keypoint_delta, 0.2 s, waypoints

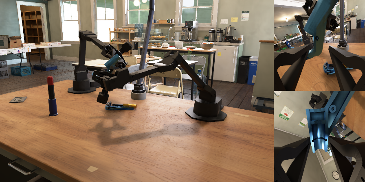R -112 150 1172, 9 0 -100, 63 77 6, 35. L -138 223 1124, -9 0 100, 94 34 9, 42. Camera 450, 0 26 96, 100 0 0

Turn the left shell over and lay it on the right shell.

R500500500507507500494491499 L500499500500501501500501501
